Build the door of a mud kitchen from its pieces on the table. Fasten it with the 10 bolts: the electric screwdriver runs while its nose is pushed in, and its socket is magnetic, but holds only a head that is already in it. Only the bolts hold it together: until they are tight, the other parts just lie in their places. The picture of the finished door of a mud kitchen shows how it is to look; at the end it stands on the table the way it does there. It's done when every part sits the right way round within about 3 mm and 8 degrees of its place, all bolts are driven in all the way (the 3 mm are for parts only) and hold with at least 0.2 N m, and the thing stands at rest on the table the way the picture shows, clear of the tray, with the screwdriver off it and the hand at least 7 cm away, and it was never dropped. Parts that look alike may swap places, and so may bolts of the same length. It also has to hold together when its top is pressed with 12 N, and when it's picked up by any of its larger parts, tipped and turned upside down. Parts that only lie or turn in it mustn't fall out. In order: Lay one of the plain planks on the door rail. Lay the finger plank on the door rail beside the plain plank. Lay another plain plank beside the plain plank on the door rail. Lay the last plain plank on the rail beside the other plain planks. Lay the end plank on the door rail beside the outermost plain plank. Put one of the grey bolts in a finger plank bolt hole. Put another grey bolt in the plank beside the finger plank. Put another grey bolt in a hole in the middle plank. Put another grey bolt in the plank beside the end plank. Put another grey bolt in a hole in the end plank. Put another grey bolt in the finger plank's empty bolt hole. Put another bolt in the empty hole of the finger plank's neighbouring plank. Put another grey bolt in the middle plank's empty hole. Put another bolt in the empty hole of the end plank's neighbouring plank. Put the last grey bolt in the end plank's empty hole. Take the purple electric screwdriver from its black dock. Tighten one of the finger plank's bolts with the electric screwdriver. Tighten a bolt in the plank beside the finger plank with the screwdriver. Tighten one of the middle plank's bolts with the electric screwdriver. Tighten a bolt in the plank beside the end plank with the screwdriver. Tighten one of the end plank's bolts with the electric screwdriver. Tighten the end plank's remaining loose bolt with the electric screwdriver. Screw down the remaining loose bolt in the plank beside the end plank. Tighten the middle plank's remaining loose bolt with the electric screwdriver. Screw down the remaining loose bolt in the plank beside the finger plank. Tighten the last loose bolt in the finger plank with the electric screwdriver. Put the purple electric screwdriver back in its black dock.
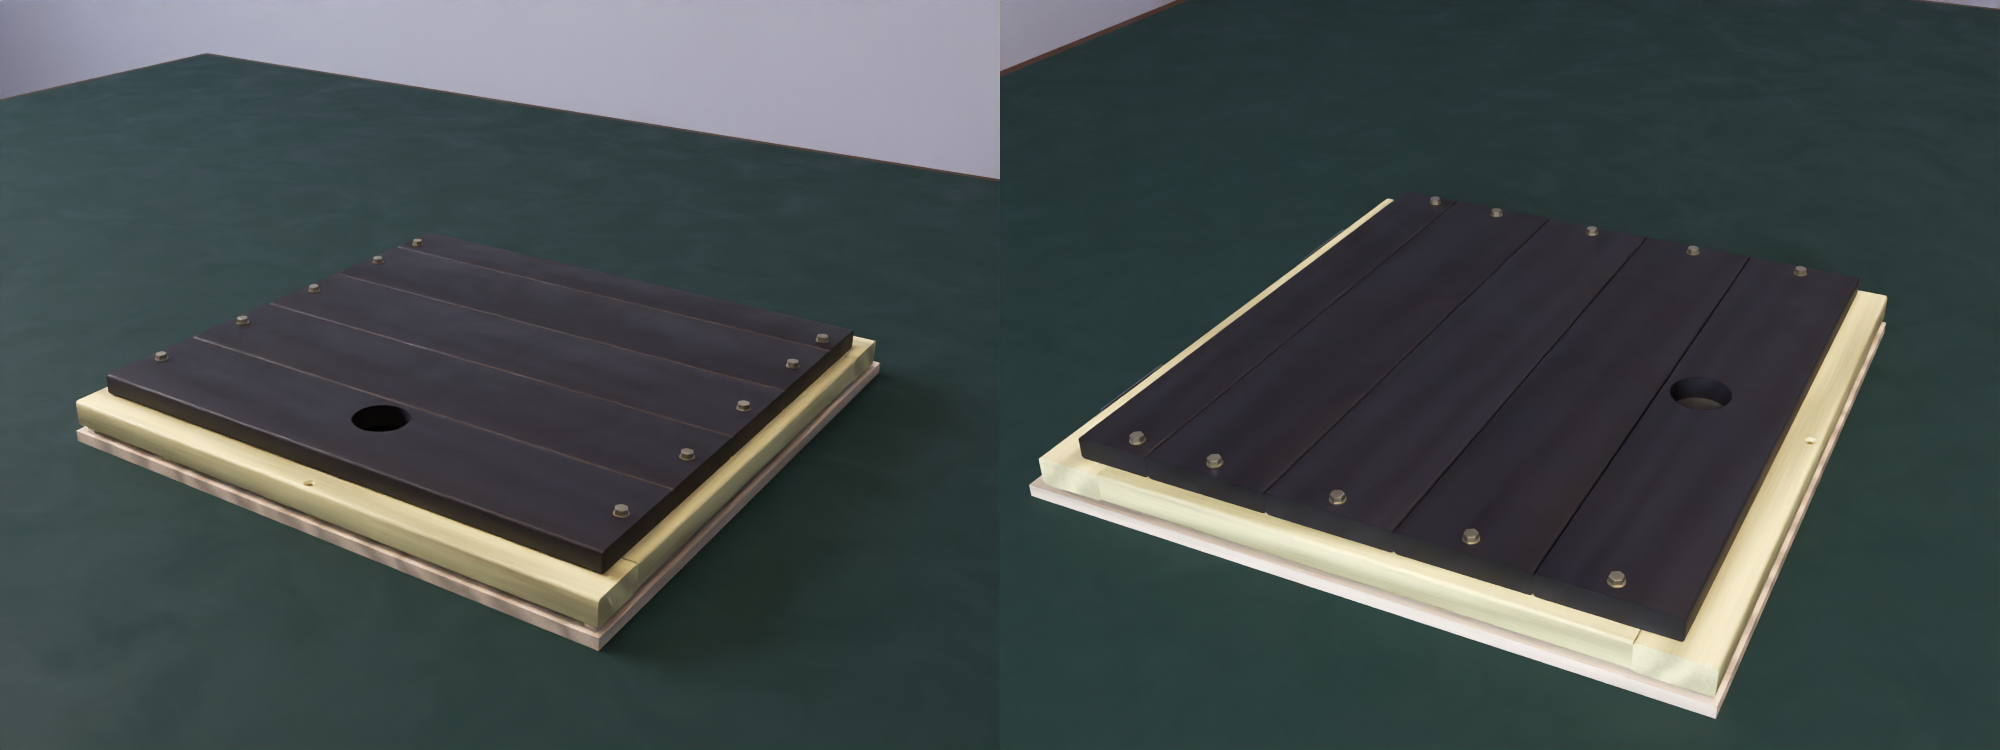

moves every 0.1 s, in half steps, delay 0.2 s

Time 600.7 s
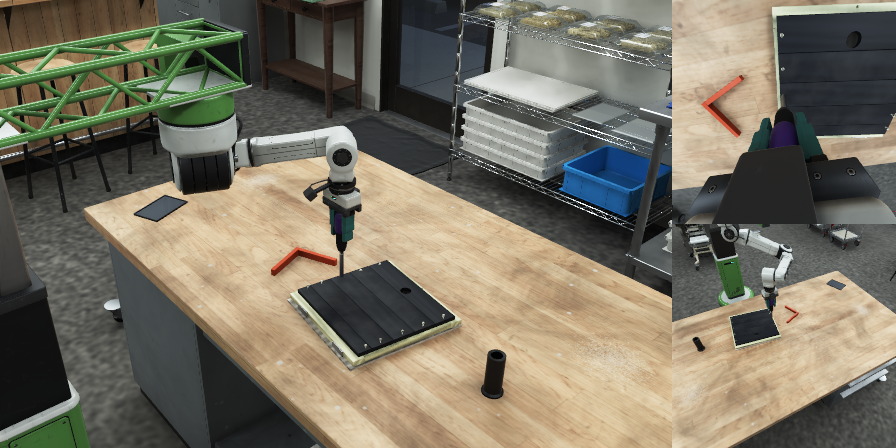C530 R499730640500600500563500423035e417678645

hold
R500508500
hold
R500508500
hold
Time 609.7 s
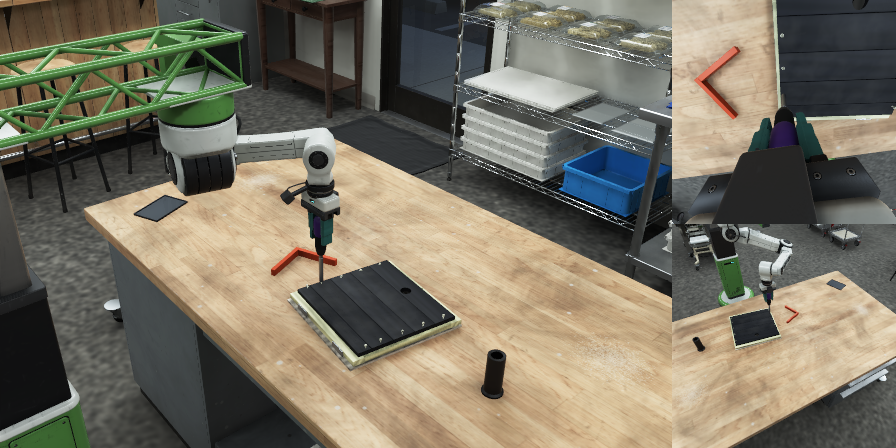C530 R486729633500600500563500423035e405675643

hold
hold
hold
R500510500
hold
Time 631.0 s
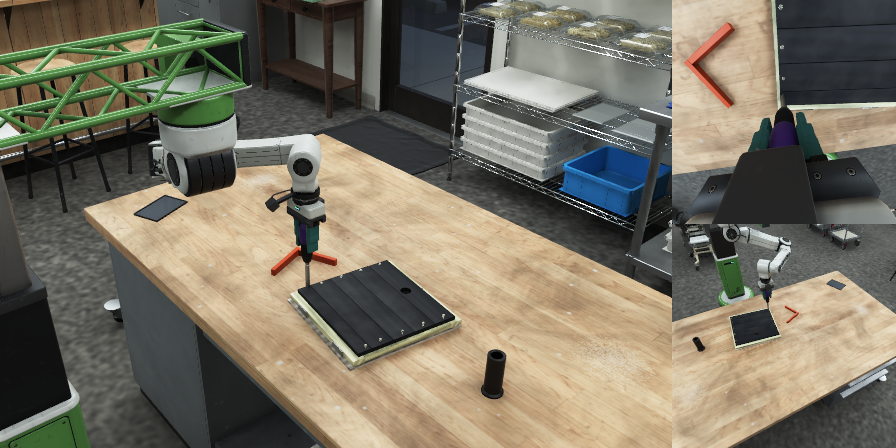C530 R478730628500600500563500423035e396676640

hold
hold
hold
hold
hold
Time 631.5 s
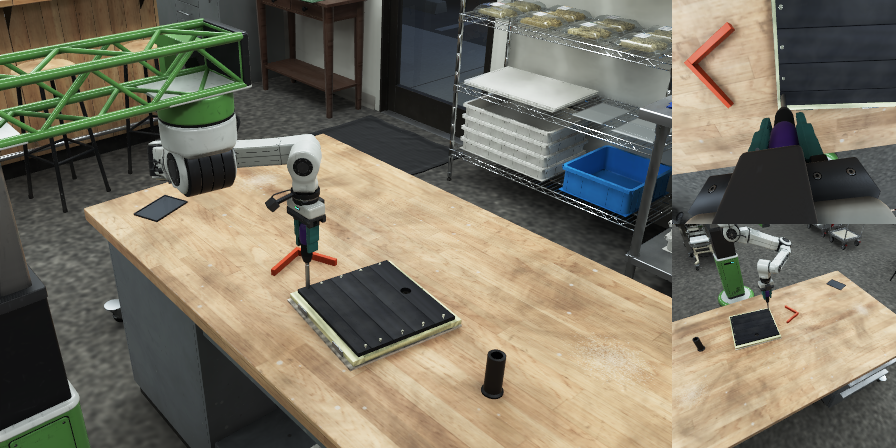C530 R478730628500600500563500423035e396676640

hold
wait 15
R500508500
R502490499
R505468496
R518456474
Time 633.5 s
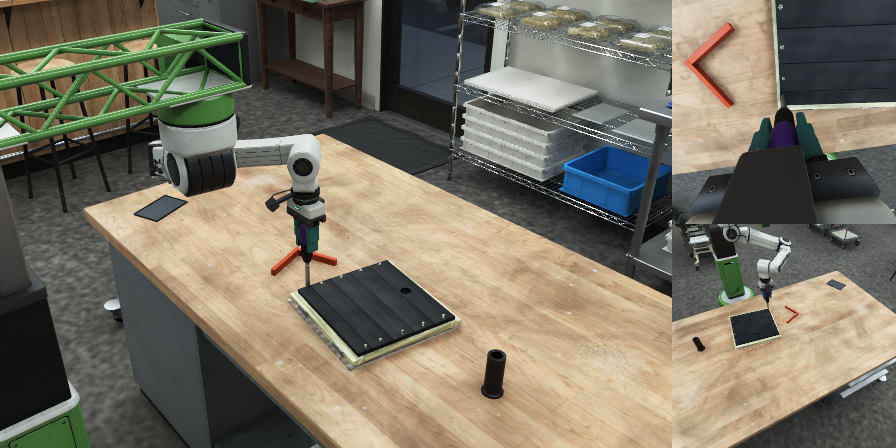C530 R478730628500600500563500422035e396676640

R533452445e554472531
R546466423e580464538
R550482415
R552492410e606506522
R551494408e617488522
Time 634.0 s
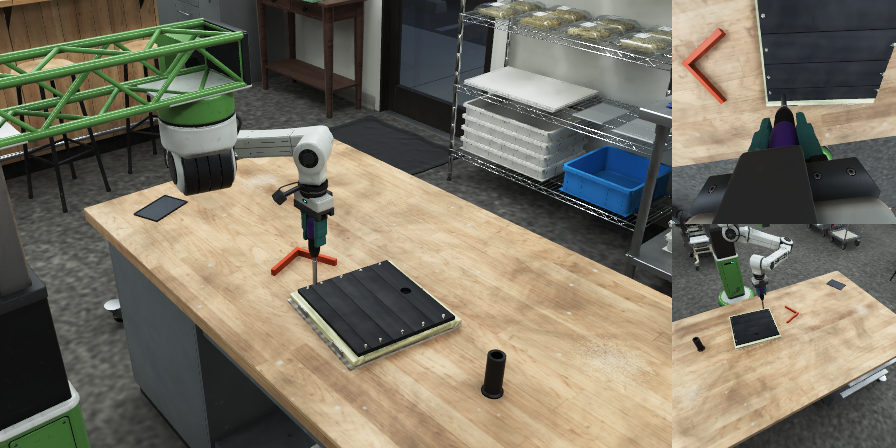C530 R485721616500600501563501423035e413670647

R551496406e625484513
R553498408
R555500407e627514485
R553500408e630488483
R551502413e626482477
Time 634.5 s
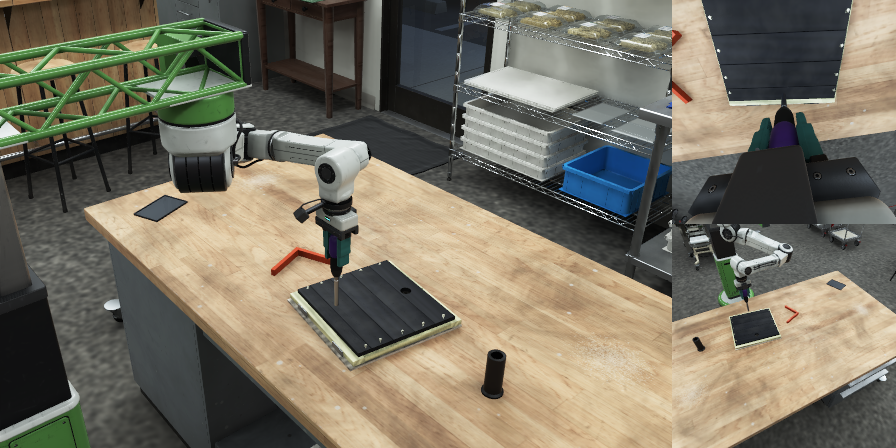C530 R498720594500600501563501423035e439670650

R547504421
R539508434
R530514448
R519518471
R508518488
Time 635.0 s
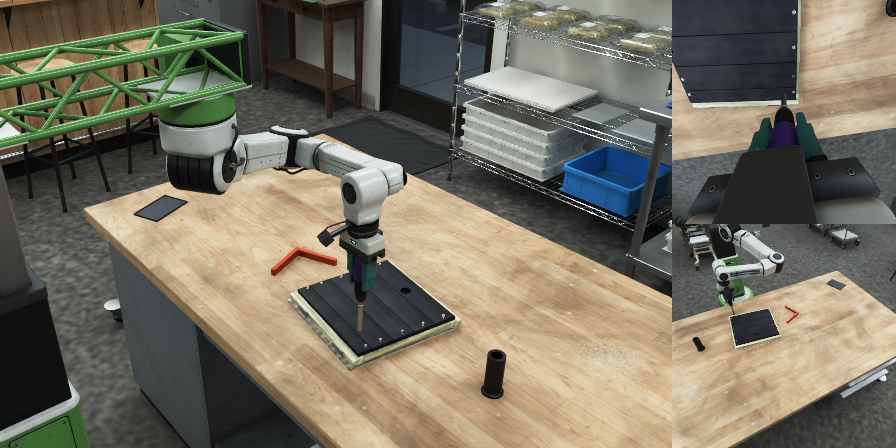C530 R511721572500600500563501423035e469670642

hold
R500502500
R500498500
Re503492501
hold
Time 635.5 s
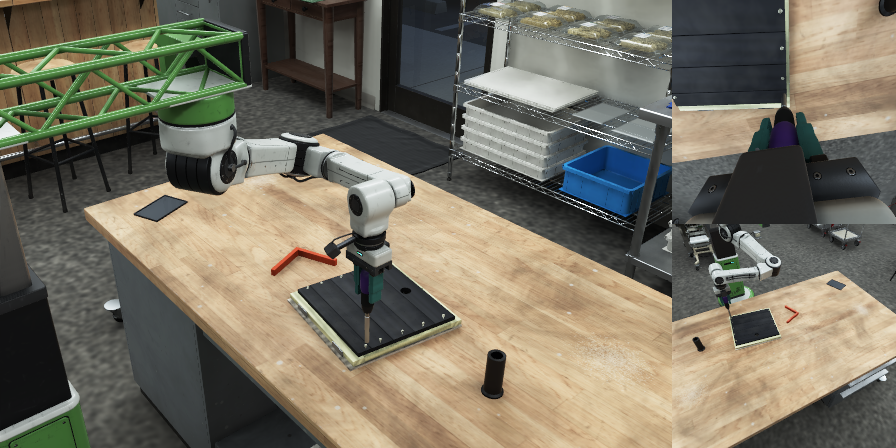C530 R514725568500600500563500423035e473673639

hold
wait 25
R498500501
R496506500500498500500
R496508500
R498508501
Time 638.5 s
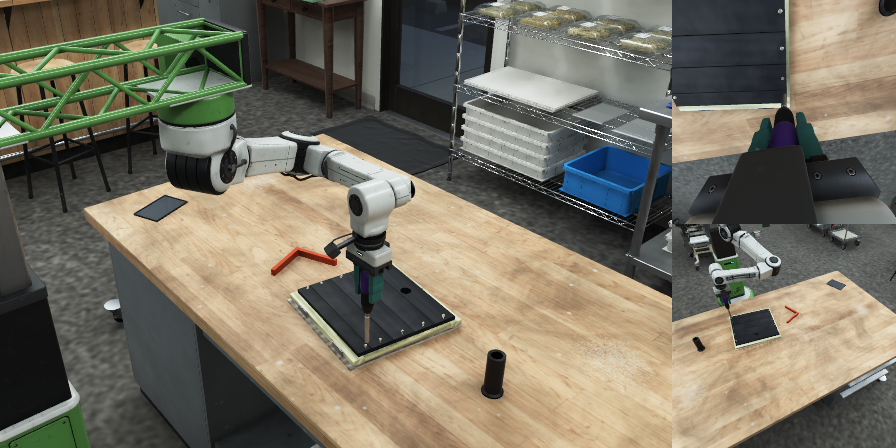C530 R513725568500600500563500423035e473672640

R498506501
R498504501
hold
hold
hold
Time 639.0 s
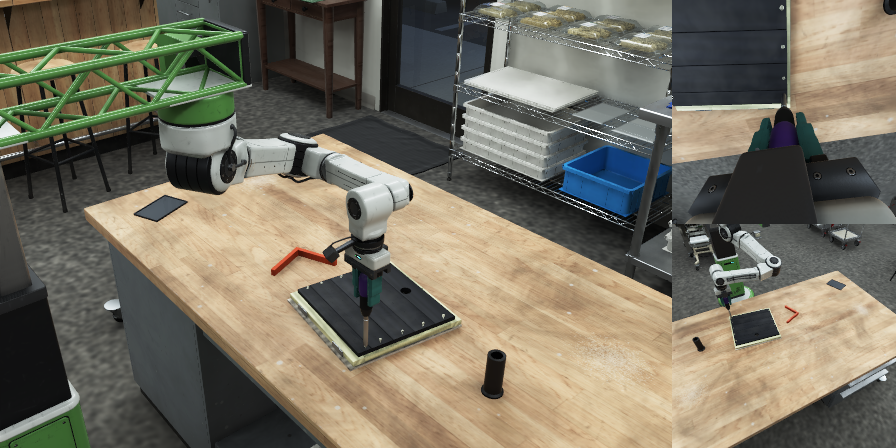C530 R513727568500600500564500423035e472673640

hold
hold
hold
hold
hold
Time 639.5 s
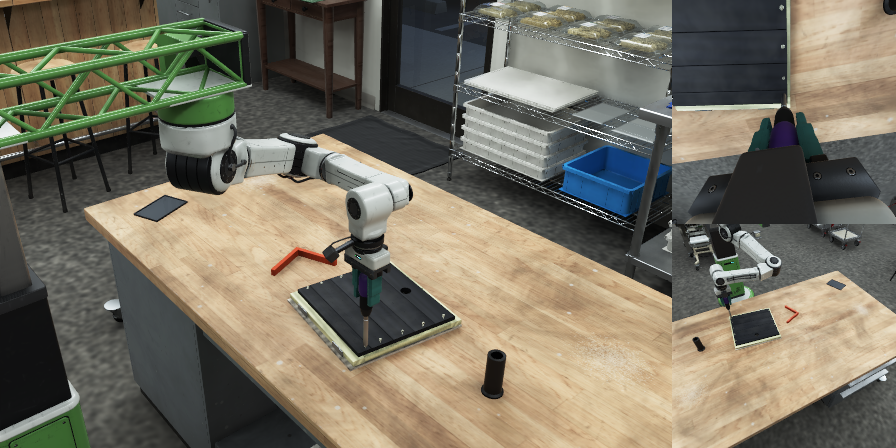C530 R513727568500600500564500423035e472673640

hold
R499502503
R499500503
R498500501
R497502499
R499500496
R501500497
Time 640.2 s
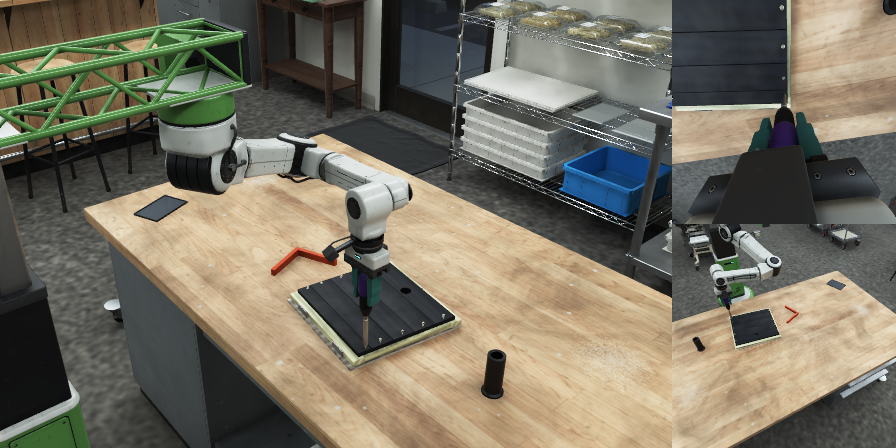C530 R513727568500600500564500423035e471673640

hold
R502498499
R503498501
hold
R501498502
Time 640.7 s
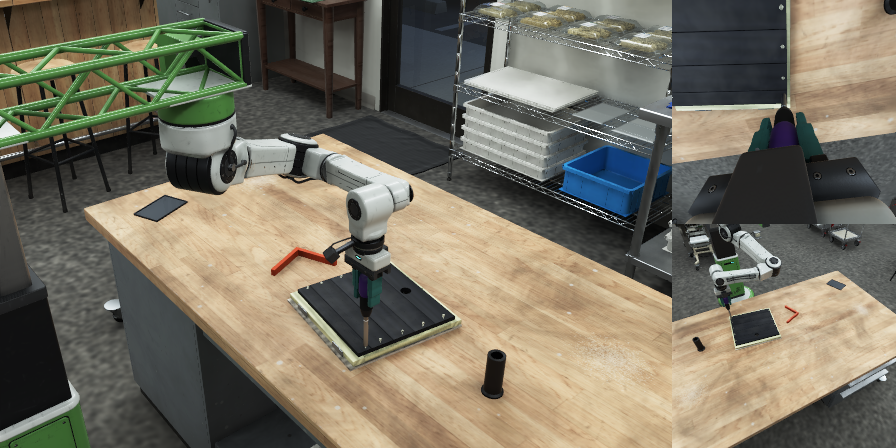C530 R513728568500600500564500423035e472674639

R499498503
R496498501
R494498500
hold
R497498499
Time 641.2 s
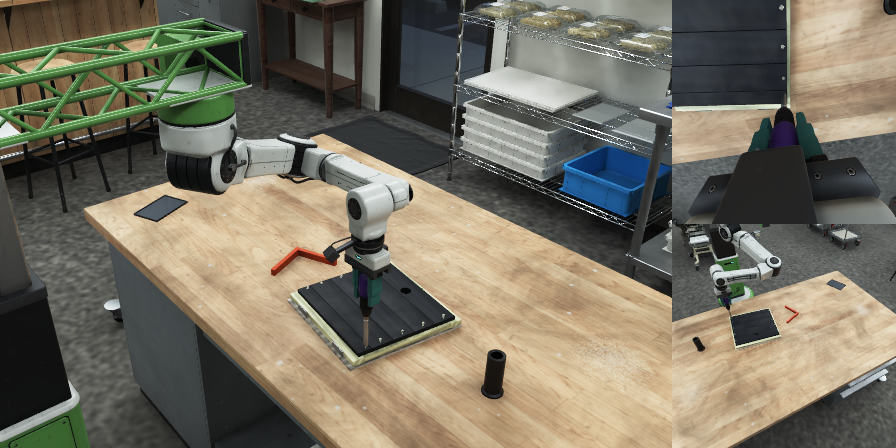C530 R513728568501600500564499423035e471674640

R500500500
R502500499
hold
hold
hold
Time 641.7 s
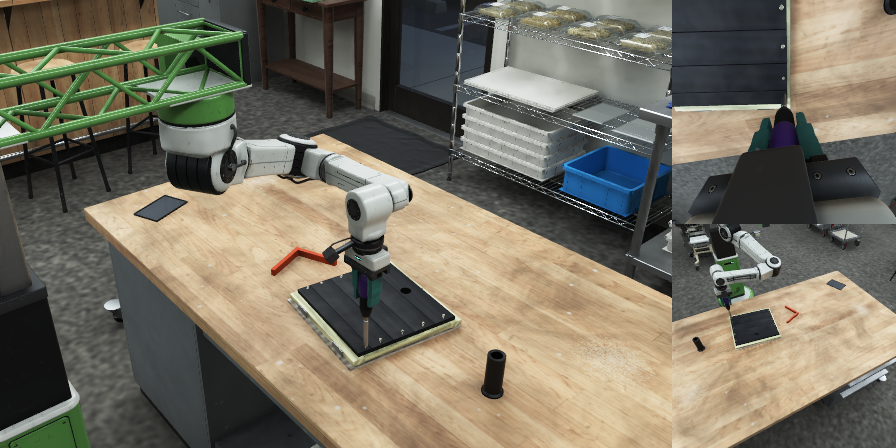C530 R513728568500600500564500423035e471674640

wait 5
R500500500
R500504500
R498506501
R498510501
R500510500
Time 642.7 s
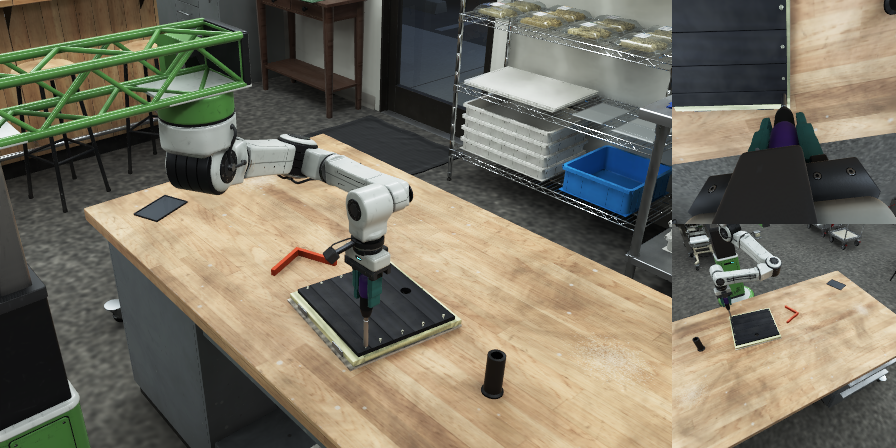C530 R513728568500600500564500423035e471674639

R500510500
hold
hold
hold
R498508501
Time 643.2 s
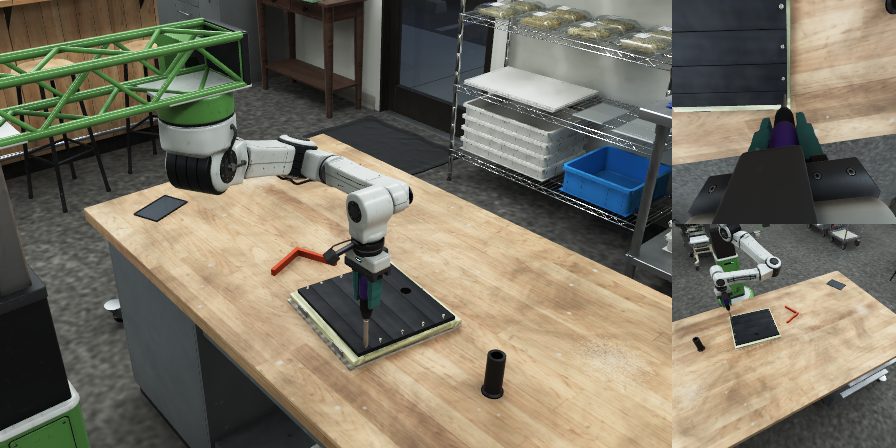C530 R513729568500600500564500423035e471674639

hold
R499506503
hold
R498508501
hold
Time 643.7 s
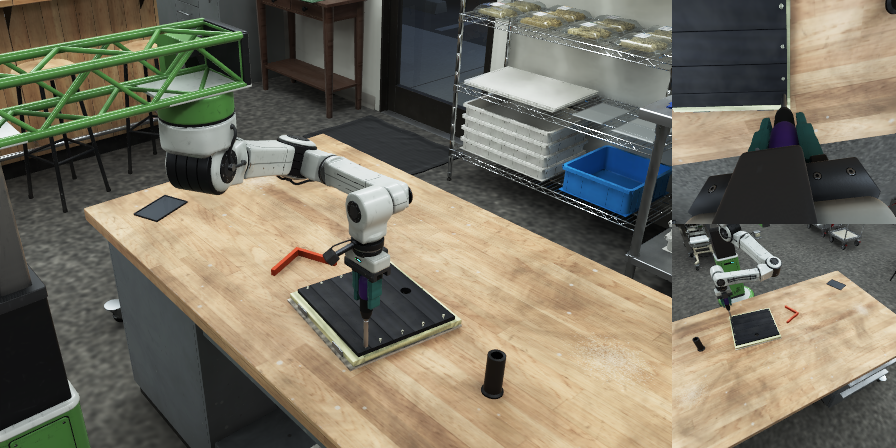C530 R513729568500600499564499423035e471675640

hold
hold
hold
R498508501
hold
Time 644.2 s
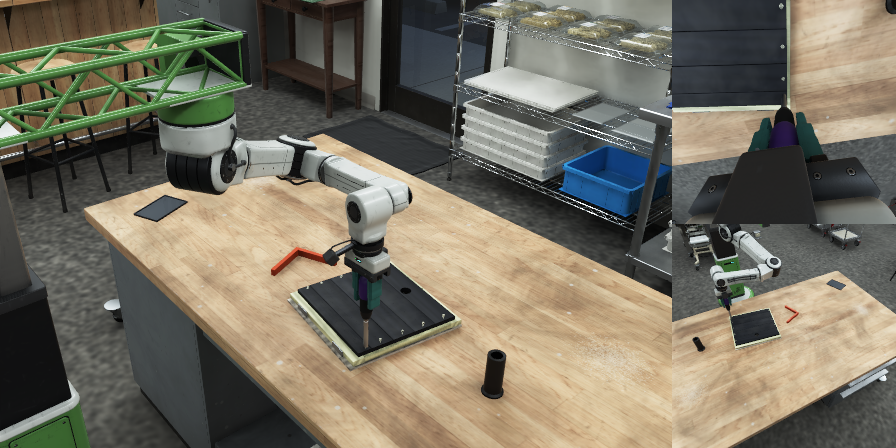C530 R513729568500600500564499423035e471675639

R498508501
R498508501
hold
R498508501
hold
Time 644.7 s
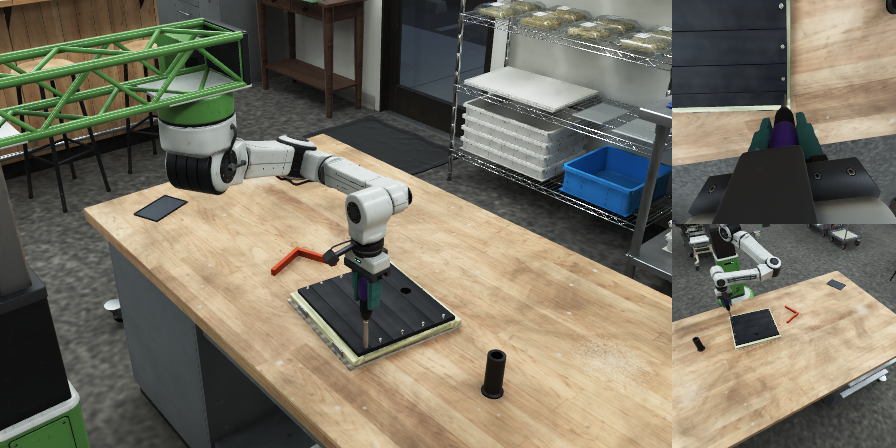C530 R513730568501600500564499423035e471675639

R498510501
hold
hold
hold
hold
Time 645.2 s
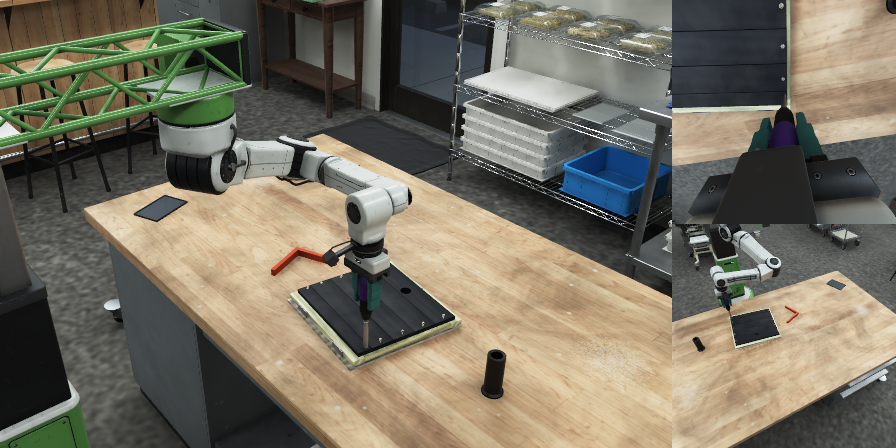C530 R513730568501600500564499423035e471675639

hold
hold
hold
hold
R499508503
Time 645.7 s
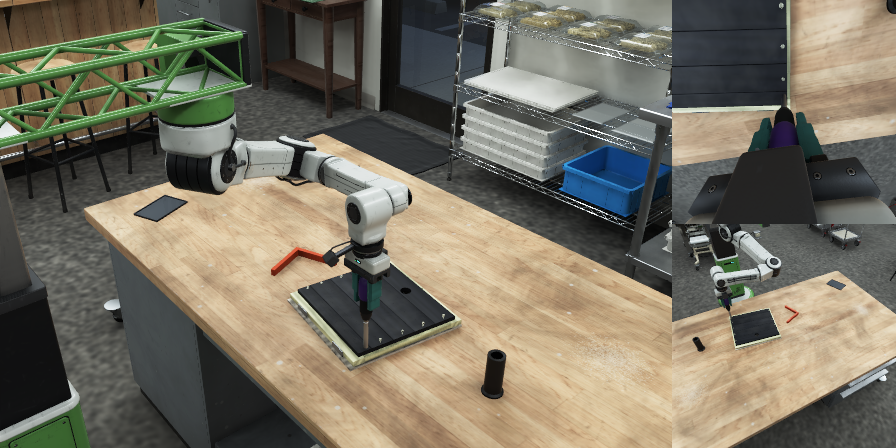C530 R513730568501600500564499423035e471675639

hold
R498508501
R498510501
hold
hold
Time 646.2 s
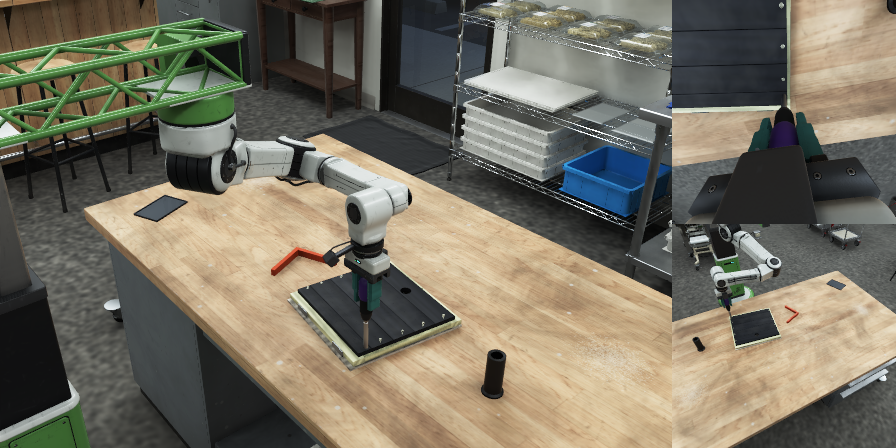C530 R513730568501600500564499423035e471675639

hold
hold
R500508500
hold
hold
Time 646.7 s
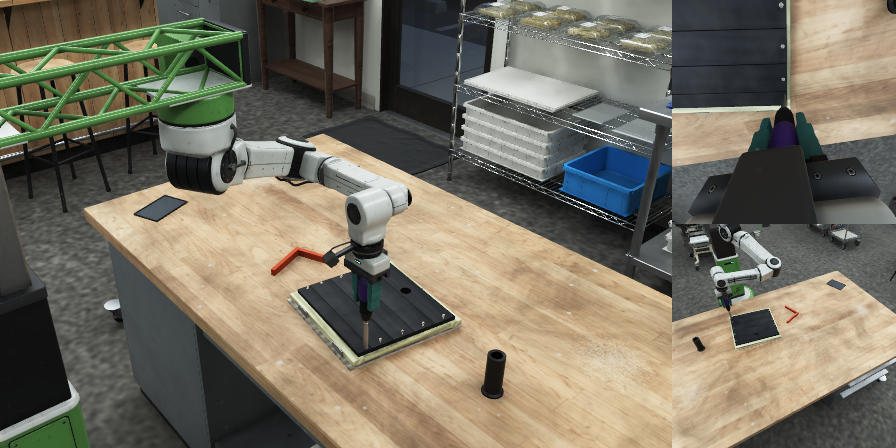C530 R513730568501600499564499423035e470675639

hold
R498510501
hold
hold
R498512501
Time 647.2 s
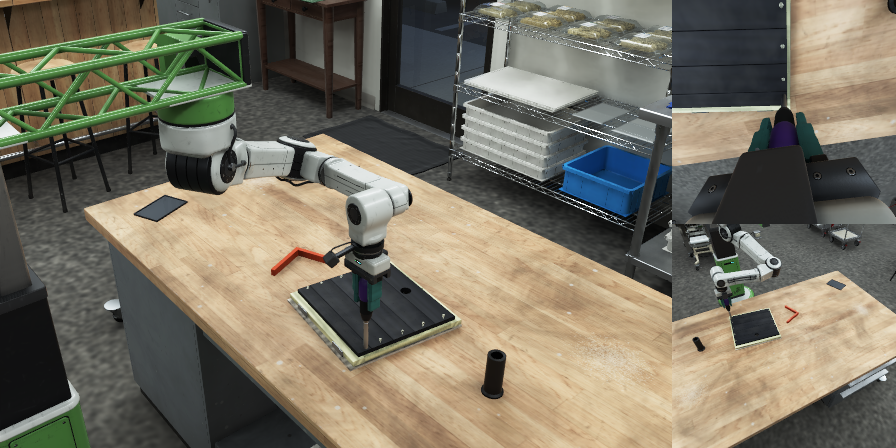C530 R513730568500600500564500423035e471675639

hold
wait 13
R500502500
R499484498
R506472504e510480503
R519468512
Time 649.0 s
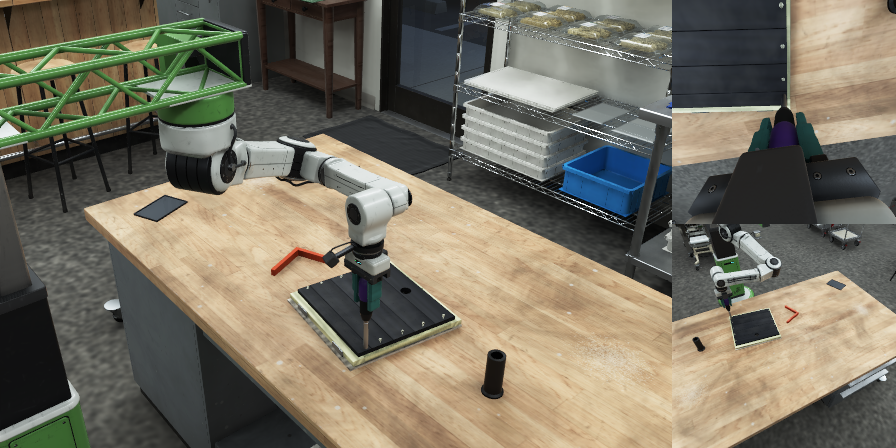C530 R513730568500600500564500423035e471675639

R533474520
R541488523
R535500519
R521510511
R508510504
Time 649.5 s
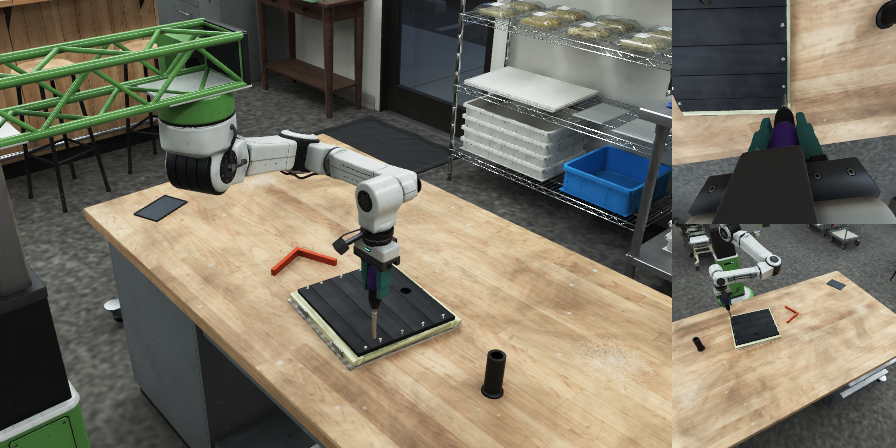C530 R519724572500600500564500423035e473671640

hold
hold
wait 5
R500500500
R500504500
R500506500
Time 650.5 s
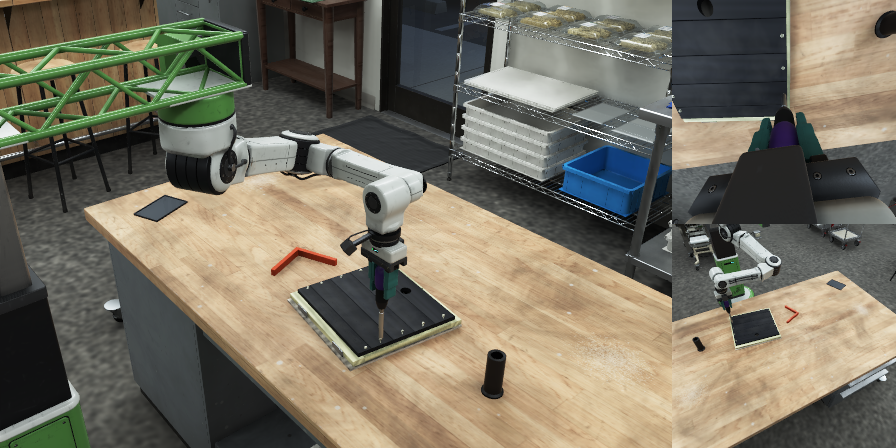C530 R522726573500600500564500423035e473671640

R500506500
hold
R498502501
hold
hold
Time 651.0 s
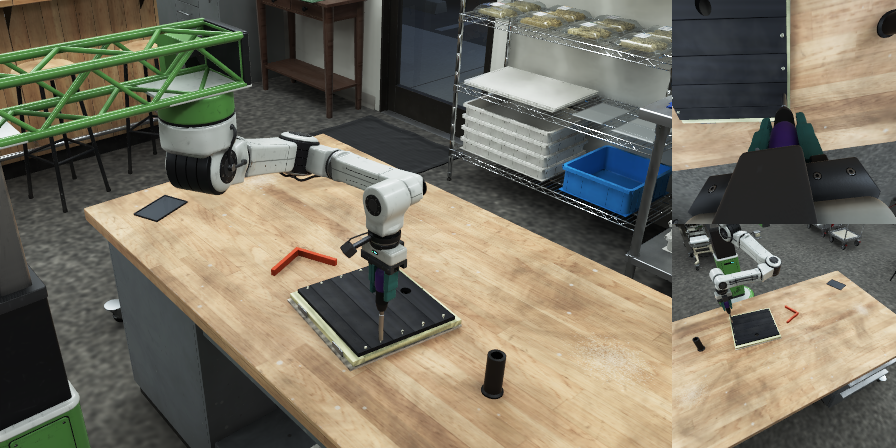C530 R522728573500600500564500423035e473672639

hold
hold
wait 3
R499500498
R499502498
R498506501
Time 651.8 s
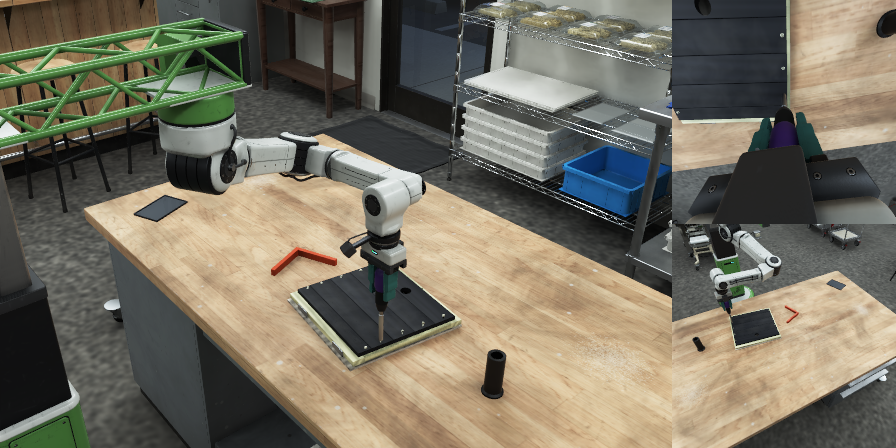C530 R522728573500600500564500423035e472672640

R498508501
R500510500
R500510500
R500510500
R498508501e501498502
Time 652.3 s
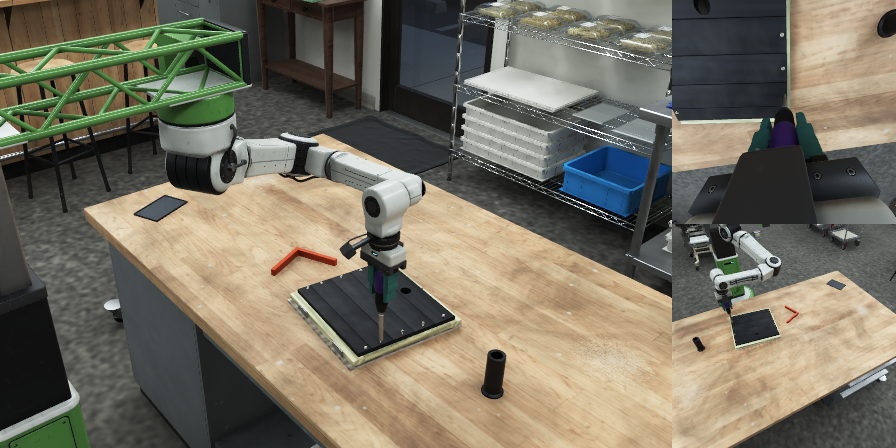C530 R522729573500600500564500423035e472673639

hold
R500508500
hold
hold
hold
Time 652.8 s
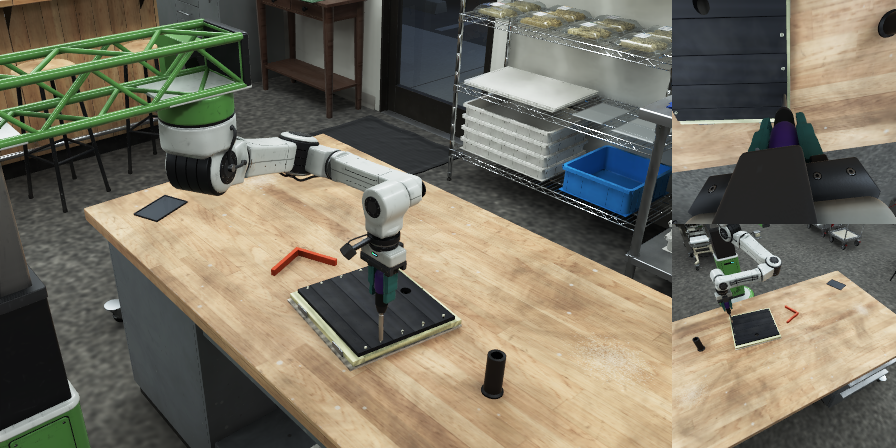C530 R522729573500600500564500423035e473672640

R500508500
R499508498
hold
hold
R498510501
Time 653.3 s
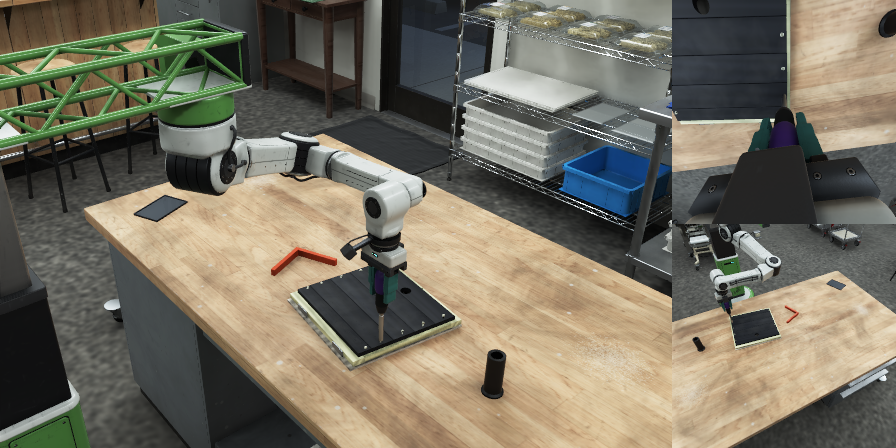C530 R522729573500600500564500423035e473672640

hold
hold
hold
R500510500
hold
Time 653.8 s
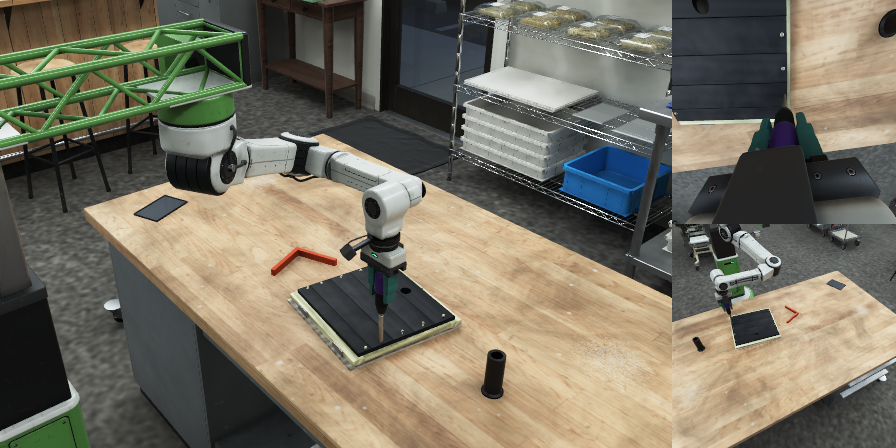C530 R522729573500600500564500423035e473673640

hold
hold
hold
hold
R498510501
